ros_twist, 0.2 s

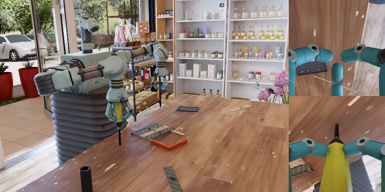R 442 -351 188, -2 2 -100, -97 -25 2, 25, tips 0 -22 132, 19 7 132, -15 13 132. L 370 293 173, 0 0 -100, -88 -47 0, 15, tips 0 15 132, 13 -8 133, -14 -8 133. Base. Camera 1078 -1330 592, -44 86 -25, 89 45 -3

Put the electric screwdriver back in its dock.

right_twist: {linear: {x: 0.001, y: -0.007, z: -0.003}, angular: {x: 0.00, y: 0.00, z: 0.00}}
right_gripper: {position: 0.011}
right_thumb: {thumb_x: 0.000, thumb_y: 0.000, thumb_z: 0.000}
right_index: {index_x: 0.000, index_y: 0.000, index_z: 0.000}
right_middle: {middle_x: 0.000, middle_y: 0.000, middle_z: 0.000}
left_twist: {linear: {x: 0.001, y: -0.007, z: 0.002}, angular: {x: 0.01, y: 0.00, z: 0.00}}
left_gripper: {position: 0.015}
left_thumb: {thumb_x: 0.000, thumb_y: 0.000, thumb_z: 0.000}
left_index: {index_x: 0.000, index_y: 0.000, index_z: 0.000}
left_middle: {middle_x: 0.000, middle_y: 0.000, middle_z: 0.000}
cmd_vel: {linear: {x: 0.098, y: -0.189}, angular: {z: -0.21}}
